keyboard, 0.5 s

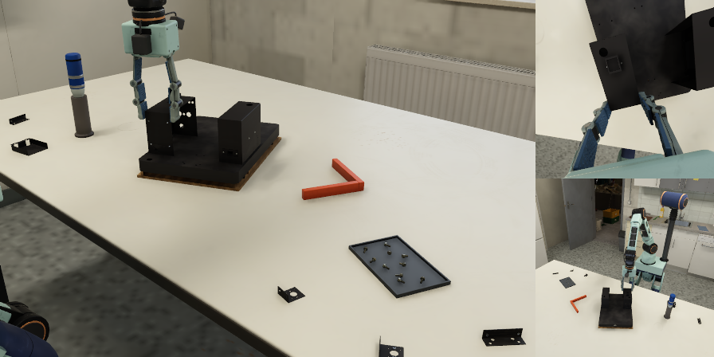R -231 374 1151, 1 100 1, 96 -1 -29, 60. Base. Camera 514, 0 42 91, 100 0 0

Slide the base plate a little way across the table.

> a8 s10 q2 x10
